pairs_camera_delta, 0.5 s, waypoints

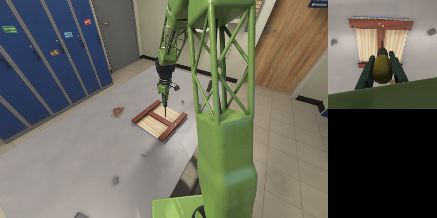R 9 -51 848, 1 75 66, -36 62 -70, 34. Base. Head -5 42. Camera 748, 0 -74 -67

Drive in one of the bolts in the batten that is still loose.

position x=-99 y=-55 z=+61 rotation rx=+0.1 ry=-11.8 rz=-10.5 grip=-13 | base forward=+0 left=+0 turn_left=+0.0 | head pan=+0.1 tilt=+0.1
